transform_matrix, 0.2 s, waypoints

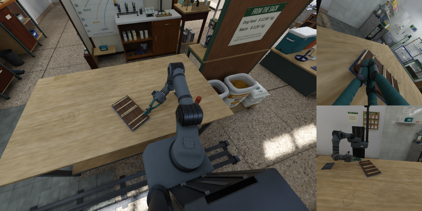R 432 125 61, -47 83 -29, -15 25 96, 4. Base. Camera 8 148 778, 54 -16 -83, -29 -96 0
matrix: -0.869 -0.149 -0.473 0.432 -0.496 0.254 0.830 0.125 -0.003 0.956 -0.295 0.061; gripper: 0.004
base: 0.000 0.000 0.000

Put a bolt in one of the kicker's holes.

matrix: -0.869 -0.149 -0.473 0.428 -0.495 0.254 0.831 0.126 -0.003 0.956 -0.295 0.060; gripper: 0.000
